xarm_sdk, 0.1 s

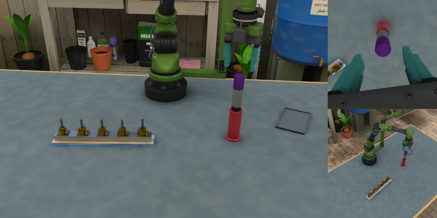R 301 251 259, -1 0 -100, 35 94 0, 66. Camera 1293 145 668, -86 -10 -50, -11 99 -1
arm.set_servo_cartesian([300.8, 250.6, 259.0, -179.9, -0.4, 159.7])
arm.set_gripper_position(596)

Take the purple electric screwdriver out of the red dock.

arm.set_servo_cartesian([300.8, 250.6, 240.0, -179.9, -0.4, 159.7])
